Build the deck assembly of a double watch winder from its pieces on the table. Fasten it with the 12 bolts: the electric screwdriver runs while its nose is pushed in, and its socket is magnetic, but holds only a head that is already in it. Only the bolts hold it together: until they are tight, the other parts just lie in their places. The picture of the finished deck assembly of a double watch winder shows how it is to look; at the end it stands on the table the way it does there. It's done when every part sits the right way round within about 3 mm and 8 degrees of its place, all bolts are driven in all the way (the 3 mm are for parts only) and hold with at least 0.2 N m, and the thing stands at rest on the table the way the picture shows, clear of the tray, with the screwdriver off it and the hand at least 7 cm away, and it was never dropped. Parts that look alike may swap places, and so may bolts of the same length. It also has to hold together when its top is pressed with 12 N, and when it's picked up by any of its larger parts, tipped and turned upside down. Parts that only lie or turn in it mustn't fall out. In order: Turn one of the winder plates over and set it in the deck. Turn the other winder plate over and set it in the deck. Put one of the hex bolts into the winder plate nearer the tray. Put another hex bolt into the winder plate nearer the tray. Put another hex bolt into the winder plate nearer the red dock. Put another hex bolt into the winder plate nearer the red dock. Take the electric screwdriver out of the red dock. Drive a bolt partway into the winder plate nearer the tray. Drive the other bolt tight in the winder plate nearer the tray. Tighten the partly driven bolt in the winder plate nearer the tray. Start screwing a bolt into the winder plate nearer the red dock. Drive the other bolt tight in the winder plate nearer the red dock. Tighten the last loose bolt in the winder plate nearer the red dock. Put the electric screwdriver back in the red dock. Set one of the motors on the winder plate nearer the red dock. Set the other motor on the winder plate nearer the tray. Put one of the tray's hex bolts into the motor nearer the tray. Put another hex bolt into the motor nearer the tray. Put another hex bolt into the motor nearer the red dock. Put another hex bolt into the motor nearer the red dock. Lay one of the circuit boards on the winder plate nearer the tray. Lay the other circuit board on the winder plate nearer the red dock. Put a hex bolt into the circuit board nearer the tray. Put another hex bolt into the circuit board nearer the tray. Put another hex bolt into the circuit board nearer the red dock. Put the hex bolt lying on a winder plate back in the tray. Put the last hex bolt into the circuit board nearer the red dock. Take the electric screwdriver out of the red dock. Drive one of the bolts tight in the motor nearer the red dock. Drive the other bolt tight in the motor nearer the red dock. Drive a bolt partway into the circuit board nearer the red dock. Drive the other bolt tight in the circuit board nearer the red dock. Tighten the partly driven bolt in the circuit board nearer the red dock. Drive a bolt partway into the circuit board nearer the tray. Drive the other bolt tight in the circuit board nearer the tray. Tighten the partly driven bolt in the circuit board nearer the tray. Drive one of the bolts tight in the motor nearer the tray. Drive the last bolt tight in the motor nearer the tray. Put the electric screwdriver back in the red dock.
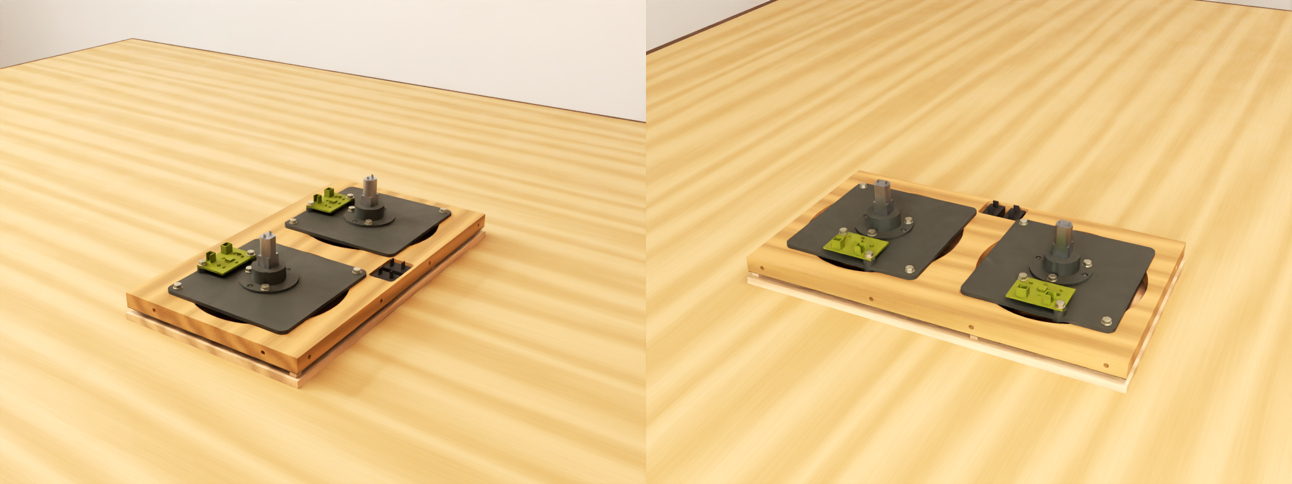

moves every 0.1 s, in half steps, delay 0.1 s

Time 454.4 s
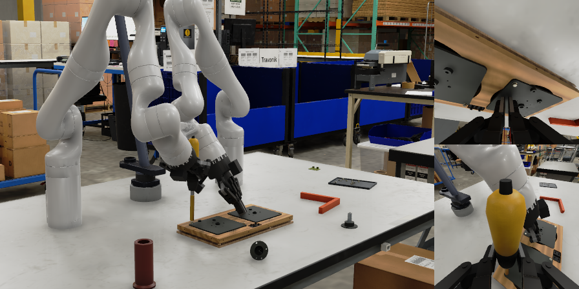C510 R482590630523555580596499473031e445478599 L516618647548587486528500596005e474482698

R500506500
R499506499
R499508499
R500510497
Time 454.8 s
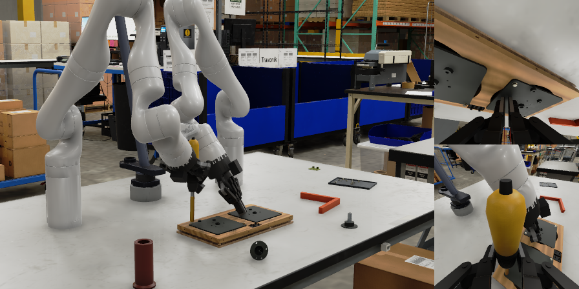C510 R482591630523554581596499473031e445478598 L516618647548587486528500596005e474482698

R500508497
hold
R499506501
R497506503
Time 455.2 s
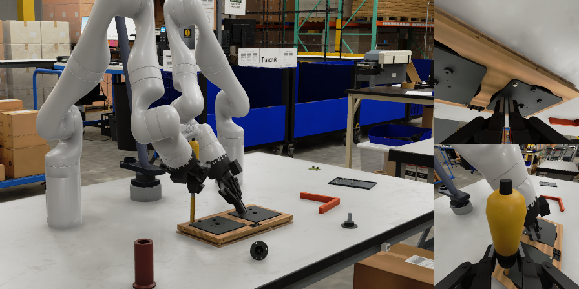C510 R482591629523555580596499473031e445478598 L516618647548587486528500596005e474482698

hold
R499506499
R497504494503500500500
R498504489510500499500
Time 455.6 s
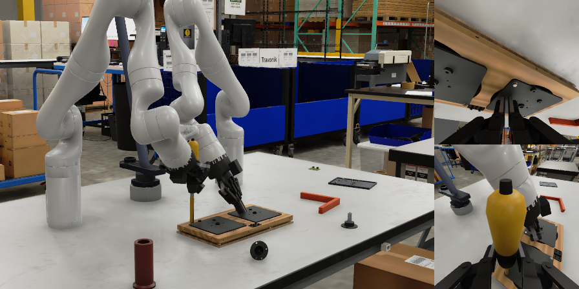C510 R482591629523554581596499473031e445479598 L516618647548587486528500596005e474482698

R498504486511500498500
R497504491507500499500
hold
hold
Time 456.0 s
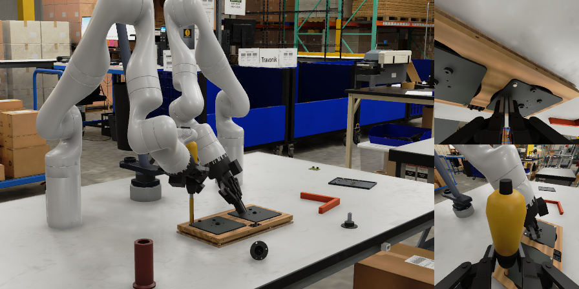C510 R481591627524549584596499473031e446482593 L516618647548587486528500596005e474482698

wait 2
R500506500
R499508499
R500510497
R499510499
R499510499
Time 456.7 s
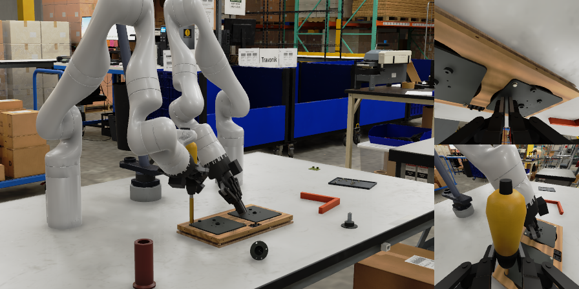C510 R481592627524549584596499473031e446483592 L516618647548587486528500596005e474482698

R497510500
R497510500
hold
R499510499
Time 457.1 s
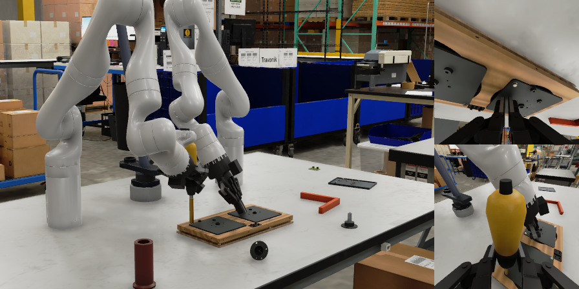C510 R481592627524549584596499473031e446483592 L516618647548587486528500596005e474482698

hold
R499512499
hold
hold
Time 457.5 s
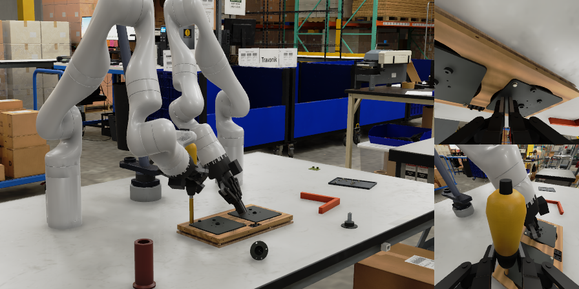C510 R481592627524548584596499473031e446483592 L516618647548587486528500596005e474482698

hold
R499512499
hold
R499514499
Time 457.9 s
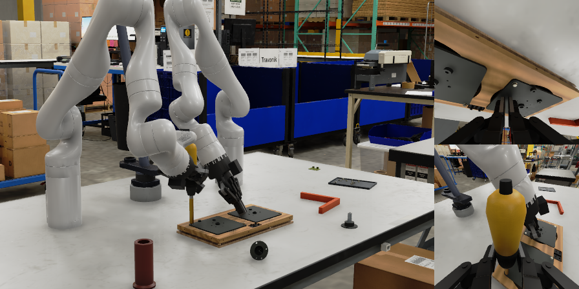C510 R481592627524548584596499473031e446483592 L516618647548587486528500596005e474482698

hold
hold
hold
R499514499
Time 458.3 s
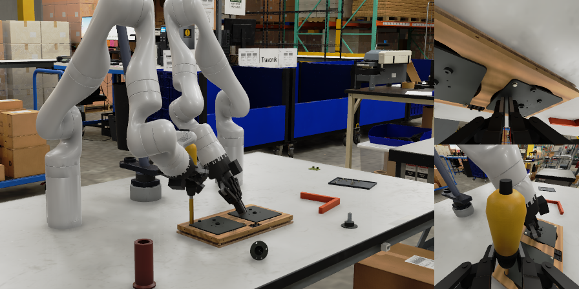C510 R481592627524548584596499473031e446484592 L516618647548587486528500596005e474482698

hold
hold
hold
hold
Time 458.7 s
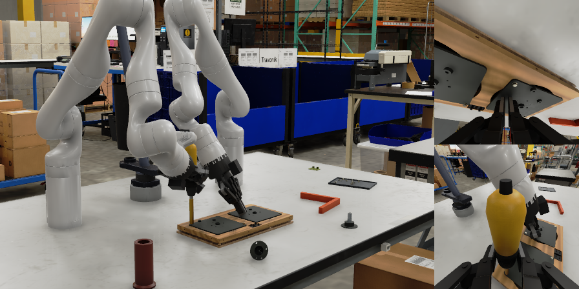C510 R481592627524548584596499473031e446484592 L516618647548587486528500596005e474482698

hold
hold
hold
hold
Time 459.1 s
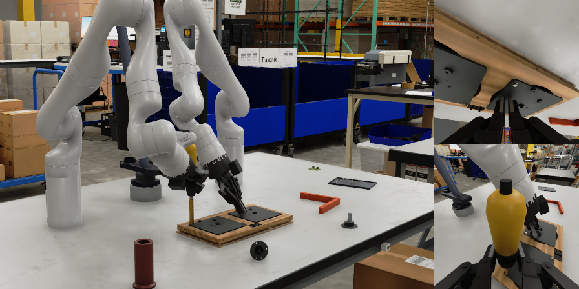C510 R481593627524548584596499473031e446484592 L516618647548587486528500596005e474482698

hold
hold
hold
hold
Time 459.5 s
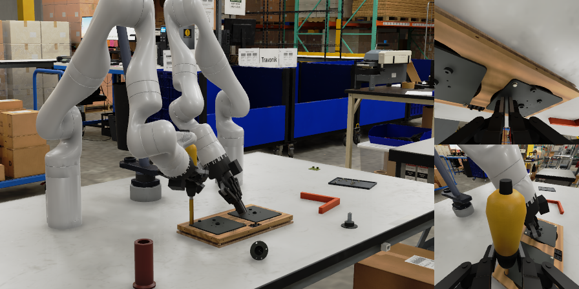C510 R481593627524548584596499473031e446484592 L516618647548587486528500596005e474482698

hold
hold
hold
hold
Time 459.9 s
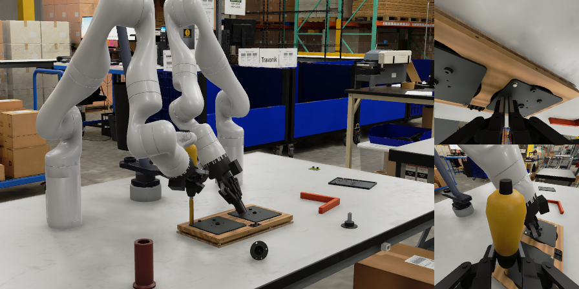C510 R481593627523548584597499474031e447484592 L516618647548587486528500596005e474482698

hold
hold
hold
hold
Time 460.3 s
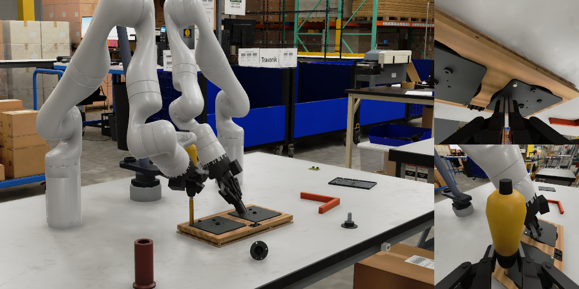C510 R481593627524548584596499473031e446484592 L516618647548587486528500596005e474482698

hold
hold
hold
hold
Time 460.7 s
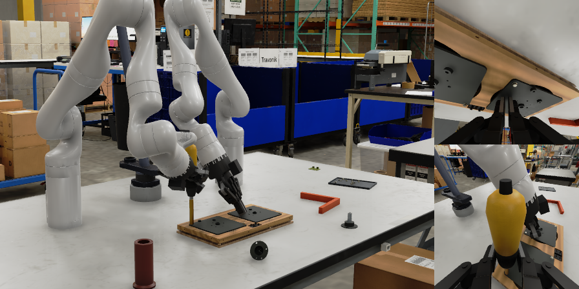C510 R481593627524548584596499473031e446484592 L516618647548587486528500596005e474482698

hold
hold
hold
hold
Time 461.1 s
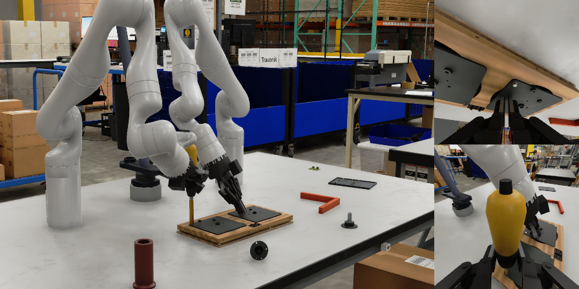C510 R481593627524548584596499473031e446484592 L516618647548587486528500596005e474482698

hold
hold
hold
hold
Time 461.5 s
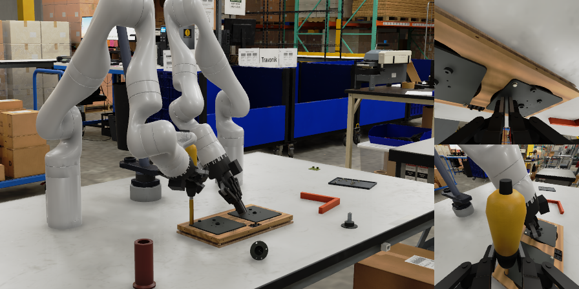C510 R481593627524548584596499473031e446484592 L516618647548587486528500596005e474482698

hold
hold
hold
hold
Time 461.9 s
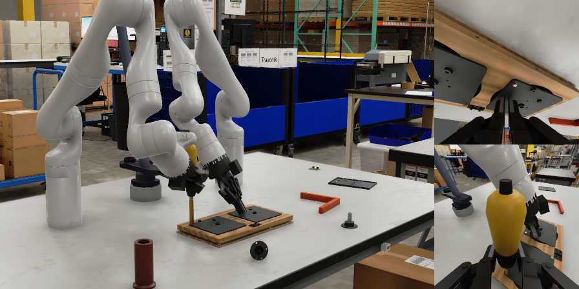C510 R481593627524548584596499473031e446484592 L516618647548587486528500596005e474482698

hold
hold
hold
hold
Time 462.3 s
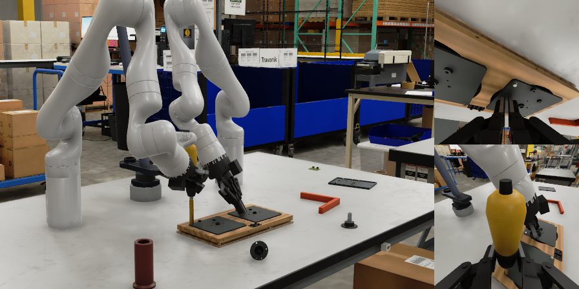C510 R481593627524548584596499473031e446484592 L516618647548587486528500596005e474482698

hold
hold
hold
hold
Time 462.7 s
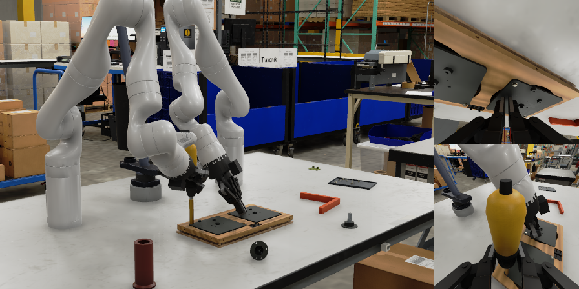C510 R481593627524548584596499473031e446484592 L516618647548587486528500596005e474482698

hold
hold
hold
hold
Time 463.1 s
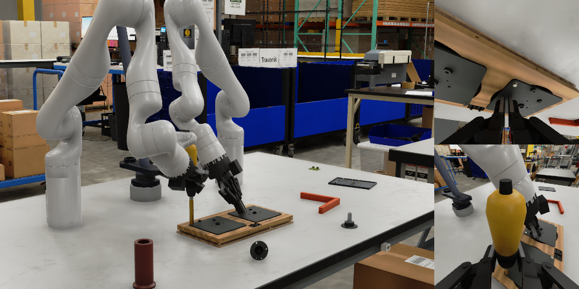C510 R481593627524548584596499473031e446484592 L516618647548587486528500596005e474482698

hold
hold
hold
R499506499
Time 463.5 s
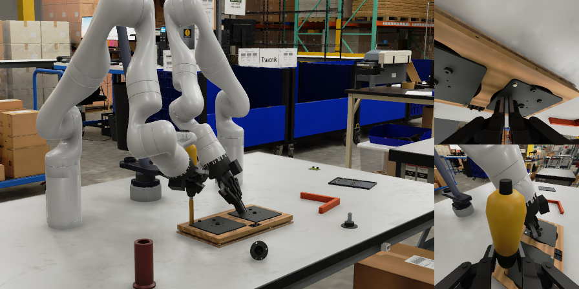C510 R481593627524548584596499473031e446484592 L516618647548587486528500596005e474482698

R497502500
R497490500
R499478499e495484518
R504462499
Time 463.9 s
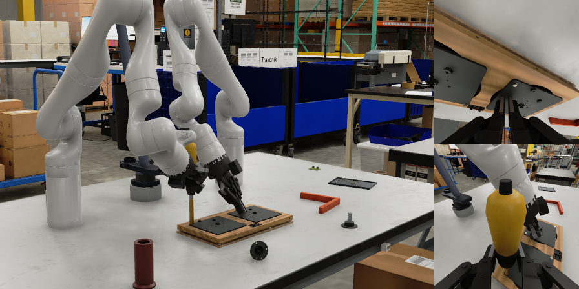C510 R481591627524549584596499473031e446482593 L516618647548587486528500596005e474482698

R516448499
R535442500
R554442499
R569456498
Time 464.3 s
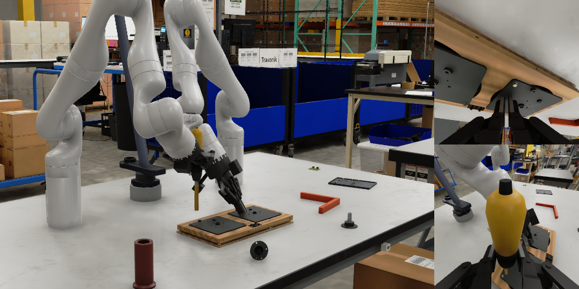C510 R488579627524550584596499473031e444477600 L516618647548587486528500596005e474482698

R578476496
R586496499
R583514502
R575534501
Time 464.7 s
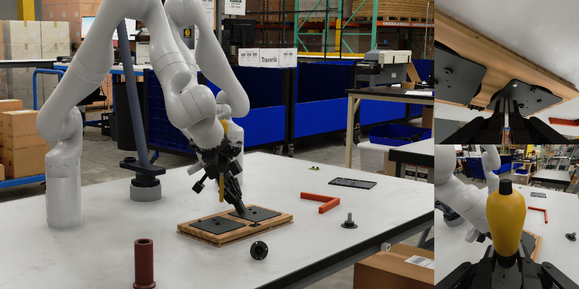C510 R505577627523549584597500474031e451482600 L516618647548587486528500596005e474482698

R562544499
R544540500
R525530501
R510518499
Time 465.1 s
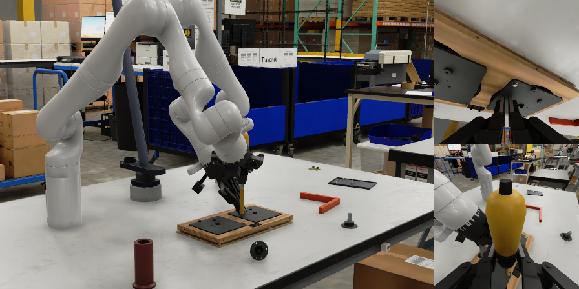C510 R515586627523549584596500473031e459490598 L516618647548587486528500596005e474482698

R501510501
hold
hold
hold
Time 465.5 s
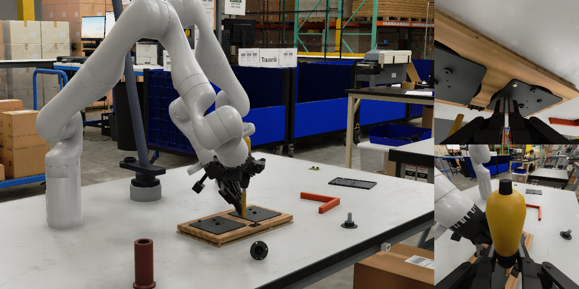C510 R516587627524549584596499473031e459490597 L516618647548587486528500596005e474482698

hold
hold
hold
hold
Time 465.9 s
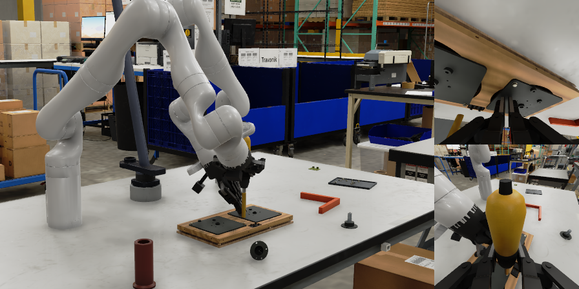C510 R516587627524549584596499473031e459490597 L516618647548587486528500596005e474482698

hold
hold
hold
R501504499
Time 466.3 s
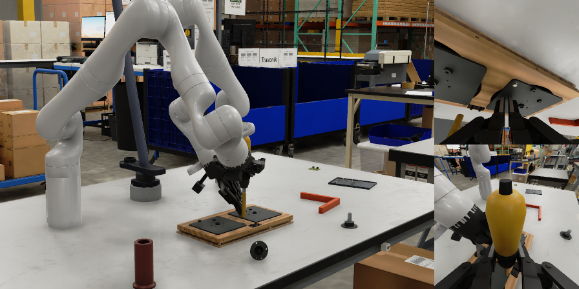C510 R516587627524549584596499473031e459490597 L516618647548587486528500596005e474482698

R501510499
R500514500
R500510500
R500508500
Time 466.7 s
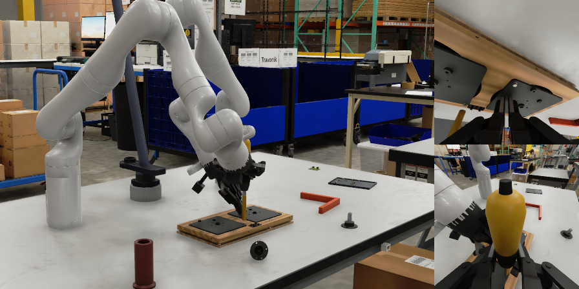C510 R516589627524549584596499473031e460492597 L516618647548587486528500596005e474482698

R500506500
R499506501
R499506499
R499504499
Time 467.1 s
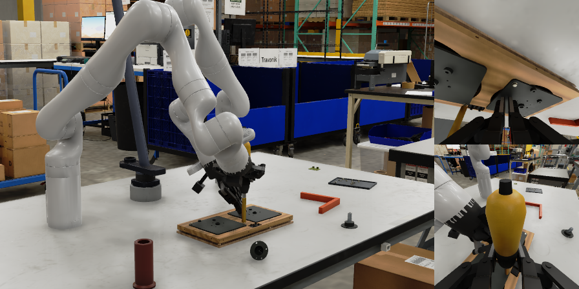C510 R516591627524549584596499473031e460492596 L516618647548587486528500596005e474482698

R499504499
R499508501
R499510499
R499510499
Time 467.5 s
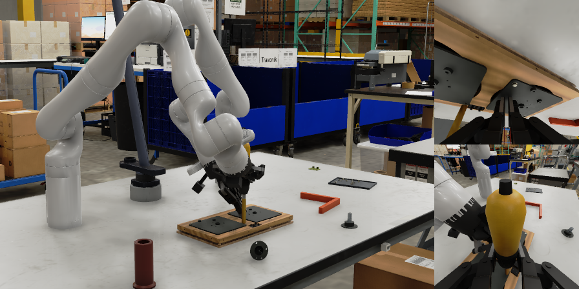C510 R515591627524549584596499473031e461493596 L516618647548587486528500596005e474482698

R499510501
R497512500
R497508500
R497512500
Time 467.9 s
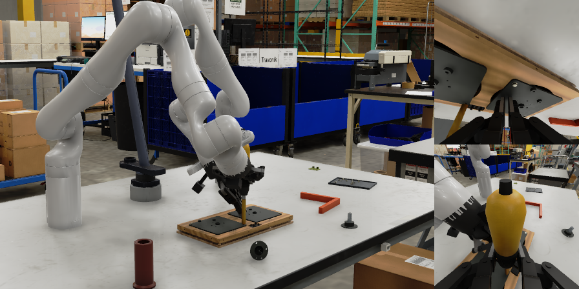C510 R515592627524549584596499473031e461493596 L516618647548587486528500596005e474482698

R497512500
hold
R496510498
R497512500
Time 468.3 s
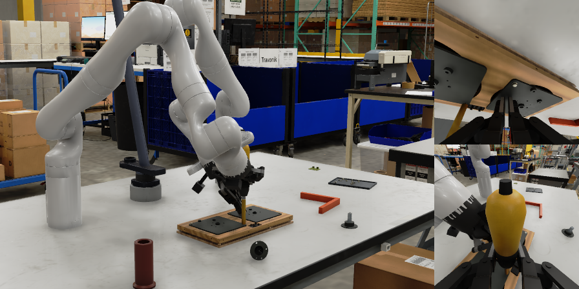C510 R515592627524549584596498473031e461493595 L516618647548587486528500596005e474482698

hold
hold
R497512500
hold
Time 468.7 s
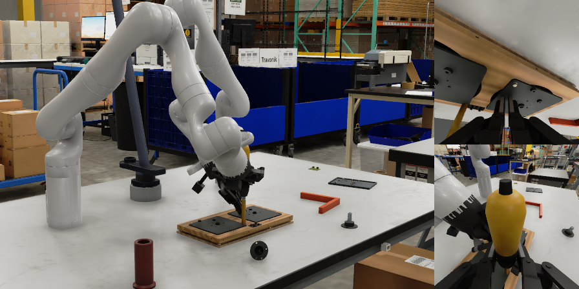C510 R515593627524549584596498473031e461493595 L516618647548587486528500596005e474482698

R497512500
hold
R499514501
hold
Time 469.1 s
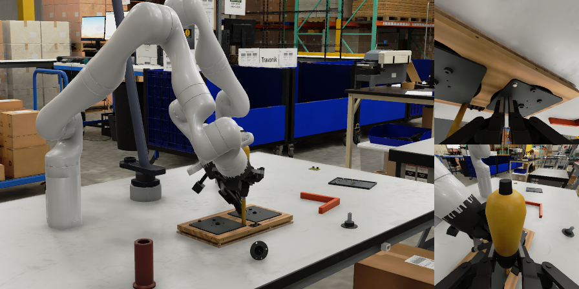C510 R515593627524549584596498473031e461493595 L516618647548587486528500596005e474482698

hold
hold
hold
hold
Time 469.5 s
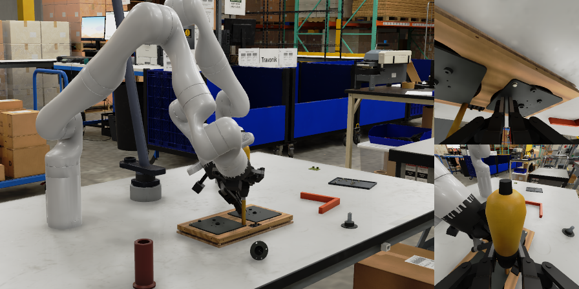C510 R515593627524549584596498473031e461494595 L516618647548587486528500596005e474482698

hold
hold
hold
hold
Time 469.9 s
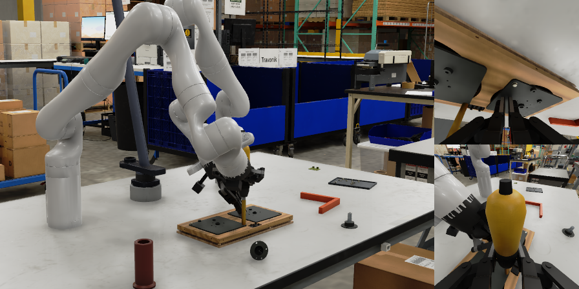C510 R515593627524549584596499473031e461493595 L516618647548587486528500596005e474482698

hold
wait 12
R497512500
R497508500
R497500500
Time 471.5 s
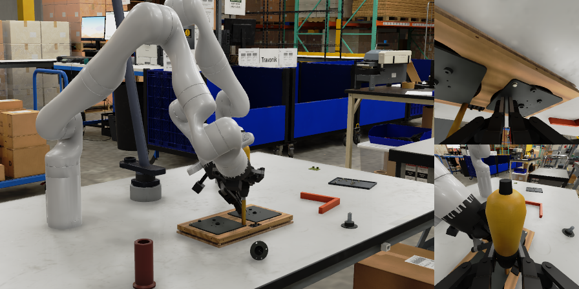C510 R515593627524549584596499473031e461493595 L516618647548587486528500596005e474482698

R497486500
R497472500
R499448499499500501500e485470522 L501514504
R497432494494496500500
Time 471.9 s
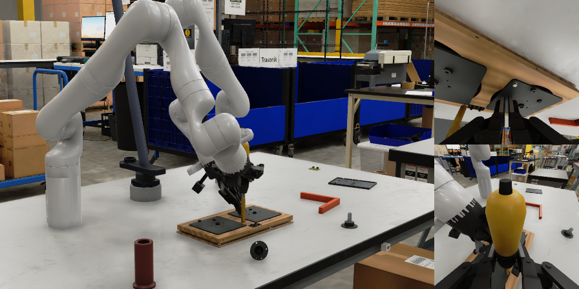C510 R515587627524549584596499473031e459490598 L516618647548587486528500596005e474482698

R488436481487486495500 L503508506
R476448465479474489500 L503500506
R464464446467460485500 L500484506
R456482432460448483500 L498464504e509476524
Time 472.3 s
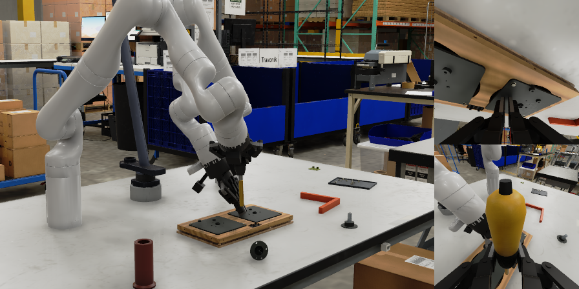C510 R510576620513561578599489492031e454482603 L516617648548587487528499596005e474481699

R452488425458440484500 L500446503
R450490423458436487500 L514446512501500504500
R448488423461432490500 L543456520503500506500
R446488422465430494500 L573468528503498509500
